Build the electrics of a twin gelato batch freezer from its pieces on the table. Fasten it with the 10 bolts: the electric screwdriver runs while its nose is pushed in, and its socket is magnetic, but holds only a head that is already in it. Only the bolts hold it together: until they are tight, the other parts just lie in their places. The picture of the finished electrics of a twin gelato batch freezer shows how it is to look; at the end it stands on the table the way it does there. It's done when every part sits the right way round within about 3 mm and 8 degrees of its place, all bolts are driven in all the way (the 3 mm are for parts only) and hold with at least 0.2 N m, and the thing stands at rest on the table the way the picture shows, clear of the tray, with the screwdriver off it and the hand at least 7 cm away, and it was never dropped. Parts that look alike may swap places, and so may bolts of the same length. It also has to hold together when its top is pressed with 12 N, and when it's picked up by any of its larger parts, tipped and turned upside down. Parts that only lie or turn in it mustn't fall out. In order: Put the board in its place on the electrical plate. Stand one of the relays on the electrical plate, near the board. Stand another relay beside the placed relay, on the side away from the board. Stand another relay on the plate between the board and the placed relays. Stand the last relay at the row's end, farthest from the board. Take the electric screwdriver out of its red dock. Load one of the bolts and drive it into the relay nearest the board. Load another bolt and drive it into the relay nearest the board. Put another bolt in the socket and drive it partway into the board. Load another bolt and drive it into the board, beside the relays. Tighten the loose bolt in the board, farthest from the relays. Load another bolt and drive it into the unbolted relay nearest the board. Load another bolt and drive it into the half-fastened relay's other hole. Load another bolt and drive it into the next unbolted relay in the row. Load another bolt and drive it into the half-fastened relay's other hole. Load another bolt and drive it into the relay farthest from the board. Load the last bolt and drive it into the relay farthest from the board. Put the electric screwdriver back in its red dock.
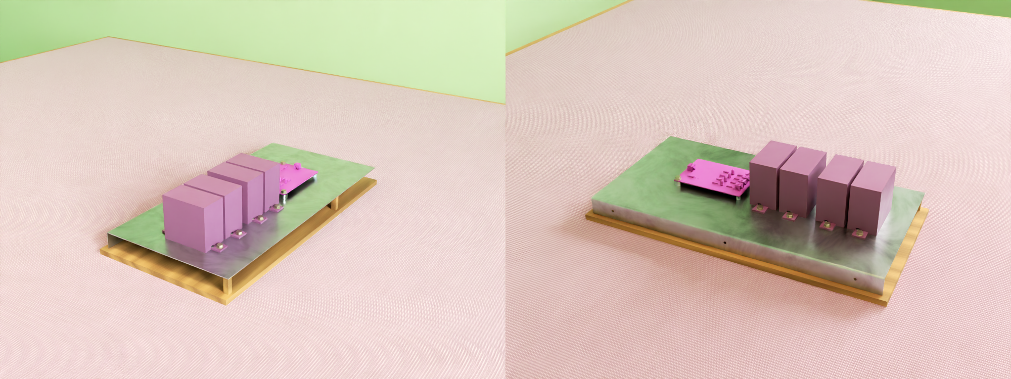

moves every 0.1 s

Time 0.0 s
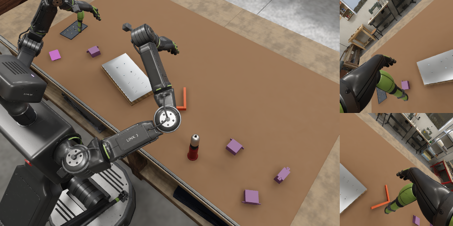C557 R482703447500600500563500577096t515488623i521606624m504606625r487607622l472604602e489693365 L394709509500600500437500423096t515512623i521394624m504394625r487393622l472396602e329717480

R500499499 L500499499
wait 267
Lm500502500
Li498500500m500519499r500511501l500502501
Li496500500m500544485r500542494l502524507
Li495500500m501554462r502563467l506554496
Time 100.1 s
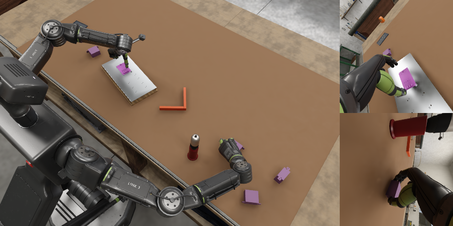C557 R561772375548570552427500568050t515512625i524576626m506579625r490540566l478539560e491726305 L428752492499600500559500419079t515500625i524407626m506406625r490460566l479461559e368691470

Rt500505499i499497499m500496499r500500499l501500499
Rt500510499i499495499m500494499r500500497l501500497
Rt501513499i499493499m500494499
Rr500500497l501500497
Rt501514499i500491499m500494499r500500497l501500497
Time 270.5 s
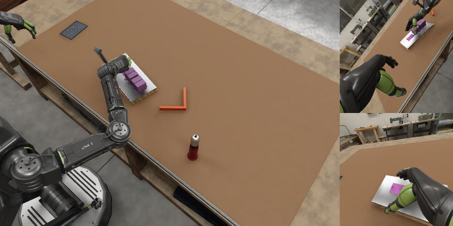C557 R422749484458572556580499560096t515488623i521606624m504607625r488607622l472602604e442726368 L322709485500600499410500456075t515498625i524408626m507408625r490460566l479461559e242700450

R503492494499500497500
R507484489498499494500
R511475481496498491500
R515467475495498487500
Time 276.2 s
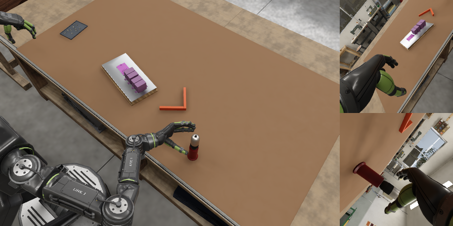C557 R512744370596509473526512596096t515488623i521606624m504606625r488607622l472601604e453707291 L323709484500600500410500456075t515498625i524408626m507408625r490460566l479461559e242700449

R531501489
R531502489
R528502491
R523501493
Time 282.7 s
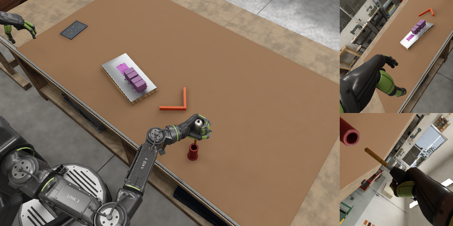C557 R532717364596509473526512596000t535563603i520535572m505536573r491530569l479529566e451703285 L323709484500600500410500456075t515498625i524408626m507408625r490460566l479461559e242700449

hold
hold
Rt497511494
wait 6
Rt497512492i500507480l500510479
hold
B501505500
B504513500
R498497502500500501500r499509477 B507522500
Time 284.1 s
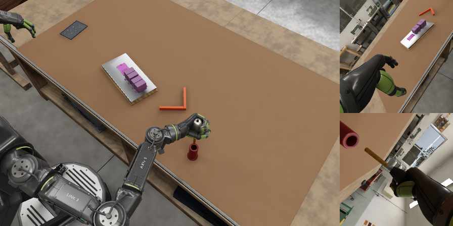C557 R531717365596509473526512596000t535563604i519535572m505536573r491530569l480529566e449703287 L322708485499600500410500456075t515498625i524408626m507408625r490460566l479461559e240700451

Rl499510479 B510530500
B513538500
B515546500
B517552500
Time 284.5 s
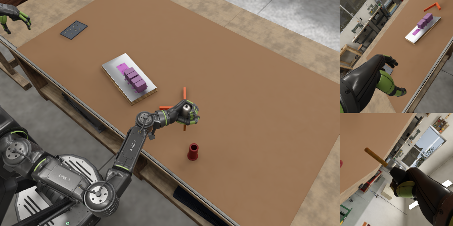C557 R522717380596509473526512596000t535563604i519535572m505536573r491530569l479529566e440703302 L312709500500600500410500456075t515498625i524408626m507408625r490460566l479461559e231700465

Ri501507480 B518557500
Rt498512492 B520561499
R499499500 B521564499
R499499500 B521566500
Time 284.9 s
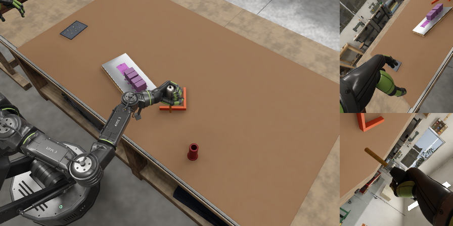C557 R505717406596509473526512596000t535563603i520535572m505536573r491530569l479529566e425703324 L296709526500600500410500457075t515498625i524408626m507408625r490460566l479461559e217700488

B521566500
B521565500
B521563500
B520560500
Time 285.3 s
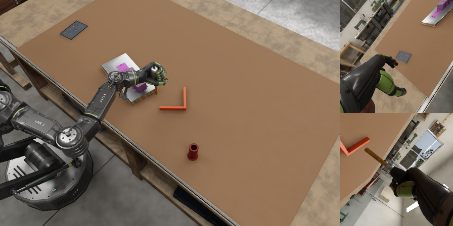C557 R490717428596509473526512596000t535563603i520535572m505536573r491530569l479529566e409703349 L281709548500600499410500457075t515498625i524408626m507408625r490460566l479461559e200700513

B518556500
Rt498511492 B516550500
B514544500
B511536499
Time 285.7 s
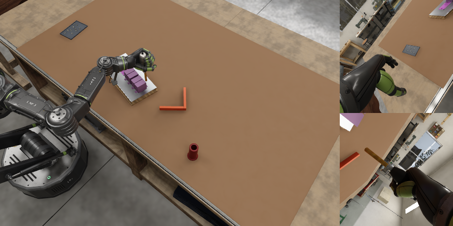C557 R476717450596509473526512596000t535564602i520535572m505536573r491530569l479529566e397703369 L267709570500600499410500457075t515498625i524408626m507408625r490460566l479461559e188700533

Rt498511493 B509528499
B506519500
B503510500
hold
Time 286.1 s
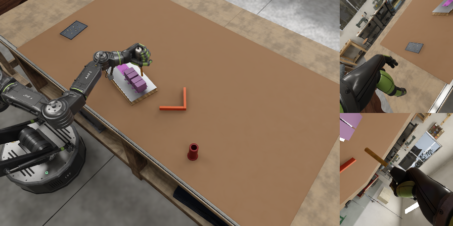C557 R472717455596509472526512596000t536564603i520535572m505536573r491530569l479529566e391703376 L263709576500600499410500457075t515498625i524408626m507408625r490460566l479461559e183700541

Rl500510479
Rt498510494
hold
hold
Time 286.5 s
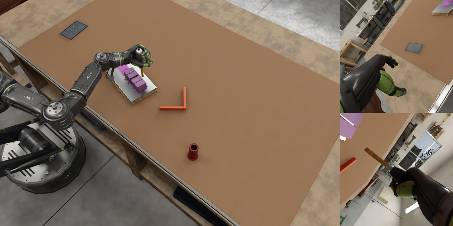C557 R473717454596509472526512596000t536563603i520535572m505536573r491530569l480529566e391703376 L264709575500600500410500457075t515498625i524408626m507408625r490460566l479461559e183700541

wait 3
Rl499510479
hold
hold
Lt500501500i499499500m499503500
Ri500508480 Lt500505500i497494500m498521493
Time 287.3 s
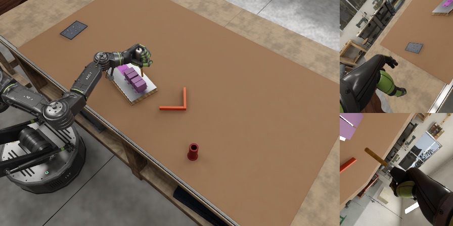C557 R472717455596509473526512596000t536563603i520535572m505536573r491530569l479529566e391703376 L264709575500600500410500457075t515499625i523407626m506411625r490460566l479461559e183700541

Lt500509499i494490499m498538477
Lt500511499i493489499m500539462
Lt500509499m502524463
Li497496499
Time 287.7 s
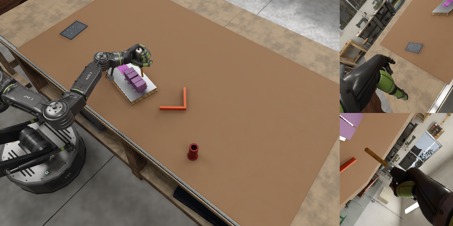C557 R473717455596509473526512596000t536563603i519535572m505536573r491530569l479529566e391703376 L264709575500600500410500457071t515511623i516396624m506454587r490460566l479461559e183700541

Rt499511494 Lm500503491
Lm500501494
Ri500508481 Lm500500495
hold
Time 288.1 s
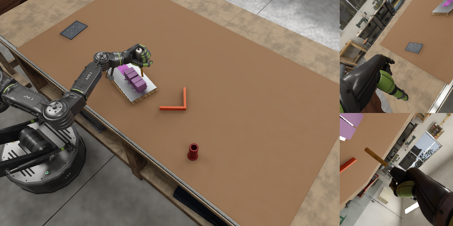C557 R473717455596509473526512596000t537563604i519535572m505536573r491530569l479529566e391703376 L264709575500600500410500457072t515512623i515394623m506457575r490460566l479461559e183700541

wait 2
Rt498511492
hold
R498498501501500501500 L502501500
R496497504502500503500 L507505502499498499500
R494496508504500506500t498511493i501508481 L515511504499497499500
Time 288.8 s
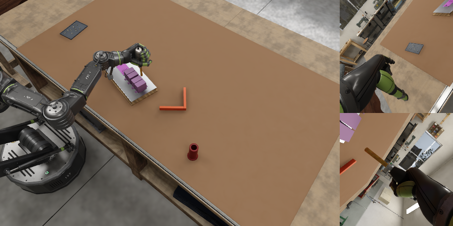C557 R472717456595512473526511596000t536564603i519535572m505536573r491530569l479529566e391703376 L266711576500600499411500455072t515512623i515394623m506457574r490460566l479461559e183700541

R491495513507500509500 L523518505498495498500
R487495518510500511500r500509478 L527521506498494497500t500485501i500511502
R484496521511499512500t497511493 L526519507498495497500t500484500i500512502
R483496522511499513500 L522516506498496498500t500486497i500513500
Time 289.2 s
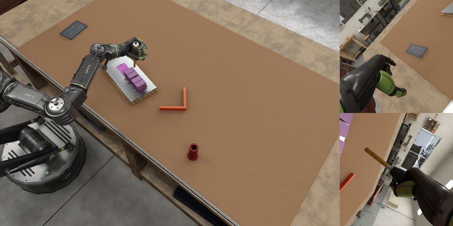C557 R466716464592531477524501597000t536564603i520535572m505536573r491530569l480529566e393702380 L278719579504600496414501449052t515498624i515405626m506457574r490460566l479461559e188700545

R483496522512500514500 L518513505499496498500t500491492i500511492
R483496523512500514500 L515511504499496498500t500489484i500512486
R483497523512500514500 L514510504499496498500t501490486i501511484
R482497523512500514500 L515511504499496498500t501489491i502510490
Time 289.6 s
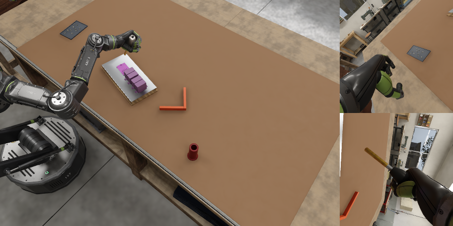C557 R459717474584552484525490596000t536564603i520535572m505536573r491530568l480529566e395700385 L285725581506600494417502444030t516484608i516422609m506457574r490460566l479461559e192700548

R481499523511500514500t498510494r499509478 L518513504499496498500t501490497i502510496
R480501525511499514500e504494512 L523516505498496498500t501488499i501511499
R480503526512499514500 L529520508498494497500i501512500
R479502527512500513500 L534525510497493497500i501511500
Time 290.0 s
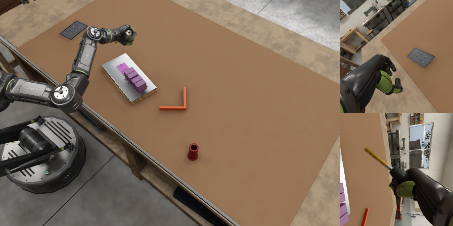C557 R450719486571570495528479594000t536563603i520535572m505536573r491530568l480529566e397698391 L296733584510599491422502437010t517471606i518436608m506457574r490460566l479461559e199700552

R479503528511500513500 L537529509496492497500t500497500i500505500
R478502529512499514500l500511480 L540529509497492497500t500495500i500504500
R476503529512499514500 L540530509497491497500t500498500i500502499
R476504527511500513500e502499514 L539531509496492497500t501496496i502510495m500500498r500500499l500500499
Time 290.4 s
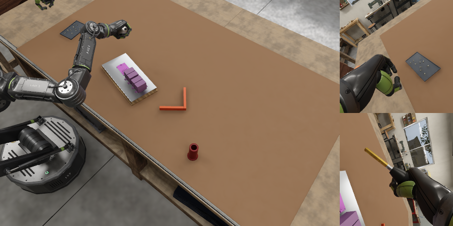C557 R440721499556583508532469589000t536563603i520535572m505536573r491530568l480529566e398699397 L314746588515598486430501428003t517467606i518441607m506457574r490460566l479461559e213704558

R478505524510500512500l499510480 L536532508497492497500t502487492i504516490m500500497r500500497l501500497e534510508
R481504518509499510500 L529533506497493497500t502484491i503516490m500500497
R486502512507499507500 L520529505499495497500t499504504i498492505m500500502r500500502l500500501
R492503506504500505500 L510530502t499503503m500500502r500500502
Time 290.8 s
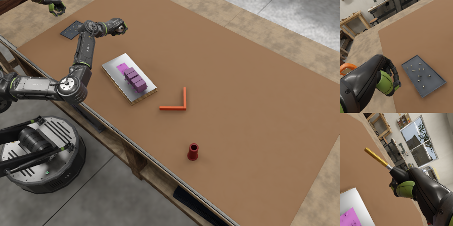C557 R433724507545588518536464586000t536563603i520535572m505536573r491530568l480529566e399699401 L326761591520597484436500423000t518462604i519447605m506457572r490460565l479461558e225709560

R496500502 L504521500500499499500t499503503m500500502r500500502
L500512500m500500501r500500501l500500501
L499504500
hold
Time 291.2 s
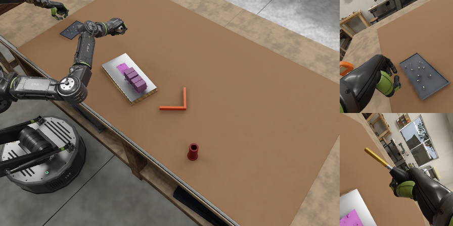C557 R432725507544588519537463585000t536563603i520535572m505536573r491530568l480529566e399699401 L326765591520597484437500423000t517464606i518442608m506457574r490460566l479461560e227712560

hold
hold
hold
hold
hold
hold
hold
hold
hold
hold
hold
hold
hold
hold
hold
hold
hold
hold
hold
Ri501508482
hold
hold
hold
Rl499510481
hold
hold
hold
hold
hold
hold
hold
hold
hold
hold
hold
hold
Ri500508482
hold
hold
hold
Ri501508482
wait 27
L501500497500502500500
L504500493501504500500
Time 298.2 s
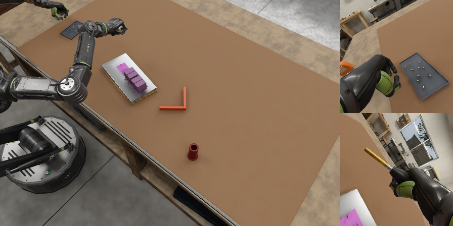C557 R432725507544588519537463586000t536563603i519535572m505536573r491530568l480529566e399699401 L327766591520597484436500423000t517464606i518442608m506457574r490460566l479461560e227713560

L509500487502507500500
L514499480503511500500
Ri502508482 L517501475503514500500
L518503472503516500500e514500500
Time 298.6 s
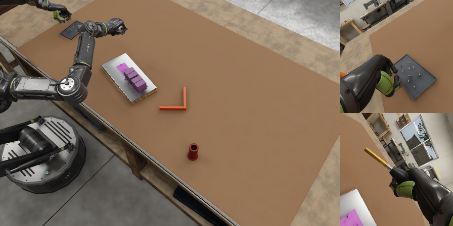C557 R432725507544588519537463586000t536563603i520535572m505536573r491530568l480529566e399699401 L331766585518597484427502432000t517464606i518442608m506457574r490460566l479461560e230713561

Re500500501 L516507475502515500500
Ri501508482 L513510481502511500500e512504500
L507514488501507500500
L503506495
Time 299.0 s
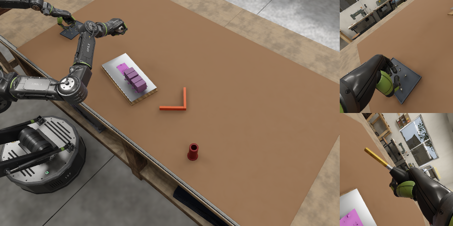C557 R432724507544588519537463585000t536563603i520535572m505536573r491530568l480529566e399699401 L339770575514598485415504448000t517464606i518442608m506457574r490460566l479461560e235715561

L499507498500501500500
R498498500
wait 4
Rl499511482
hold
hold
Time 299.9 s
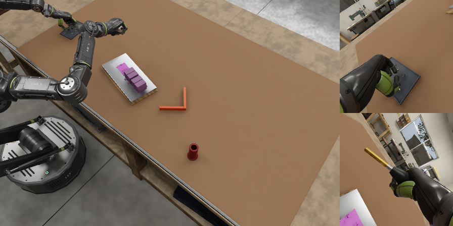C557 R432725507544588519537463585000t536563603i520535572m505536573r491530568l480529566e399699401 L339772575514598485414504449000t517464606i518442608m506457574r490460566l479461560e235716561

hold
hold
hold
Rr499509478
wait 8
L499499499500501500500
Ri500508482 L499500499500502500500
L500501498500504500500
L500502498500505499500
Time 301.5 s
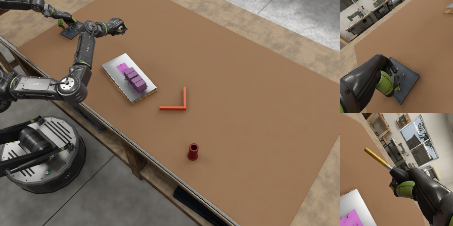C557 R432725507544588519537463585000t536563603i519535572m505536573r491530568l480529566e399699401 L339773574513598484413504451000t517464606i518442608m506457574r490460566l479461560e236716560

Ri501508482 L500503497500506499500
L500503497500507500500
L500503497500508500500
L500503497500507500500
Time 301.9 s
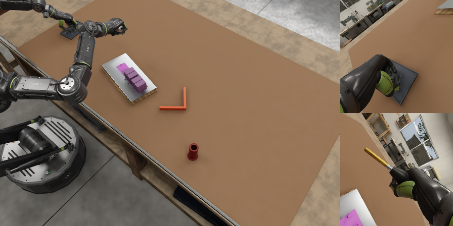C557 R432725507544588519537463585000t536563603i519535572m505536573r491530568l480529566e399699401 L339774573512598483408505461000t517464606i518442608m506457574r490460566l479461560e236717560

L500503497500505500500
Rl498510482 L500503498500504500500
L499503498
L499503499
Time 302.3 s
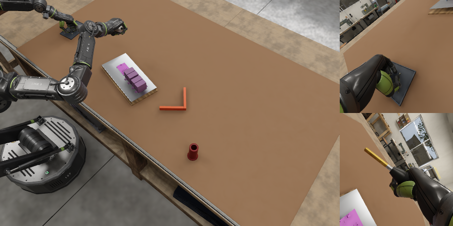C557 R432725507544588519537463585000t536563603i519535572m505536573r491530568l480529566e399699401 L339776572511598482406504466000t517464606i518442608m506457574r490460566l479461560e237719560

L499503499
L499502499
Rl499510482 L498502500
L498502500
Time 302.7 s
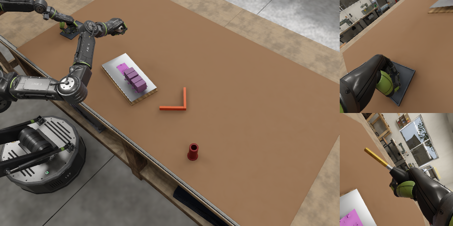C557 R432725507544588519537463585000t536563603i519535572m505536573r491530568l480529566e399699401 L339778572511598482406504466000t517464606i518442608m506457574r490460566l479461560e237719560

L499503500
L499499500t500501501
hold
Lt500501502
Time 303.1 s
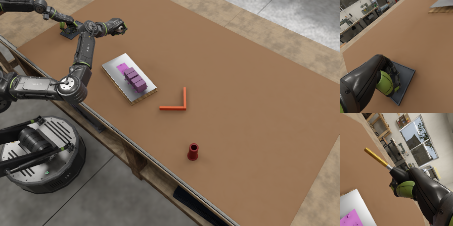C557 R432725507544588519537463585000t536563603i519535572m505536573r491530568l480529566e399699401 L339778572511598482406504466000t518464606i518442608m506457574r490460566l479461560e237719560

hold
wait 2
Rl499511481
L499500497t499501501
L498500496
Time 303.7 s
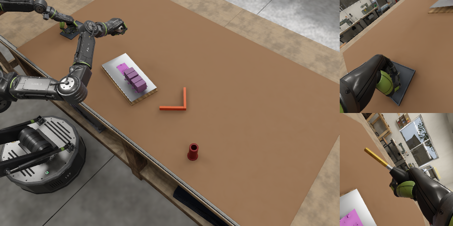C557 R432725507544588519537463585000t536563603i519535572m505536573r491530568l480529566e399699401 L339777572511598482406504466000t517464606i518442608m506457574r490460566l479461560e237719560

L498500496t500502501
Ri502508482 L497500497
L497502498
L497504499
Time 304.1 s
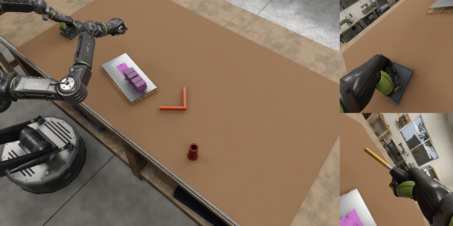C557 R432725507544588519537463585000t536563603i520535572m505536573r491530568l480529566e399699401 L339777571511598482406504466000t517464606i518442608m506457574r490460566l479461560e236719560

hold
L498503499t500503502
Ri501508482 Lt500498501i501505500
Rr500509478
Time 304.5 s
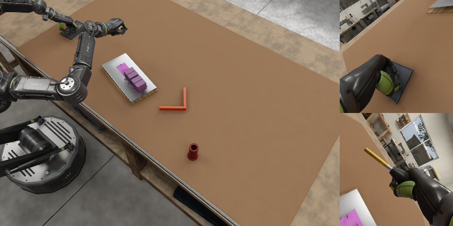C557 R432724507544588519537463585000t536563603i520535572m505536573r491530568l480529566e399699401 L339778571511598482406504466000t518463605i519443608m506457574r490460566l479461560e236719560

Lt500498501i501505500
Lt500498501i500504500
Lt500498501
Rl499510481 Lt500502501i500501500
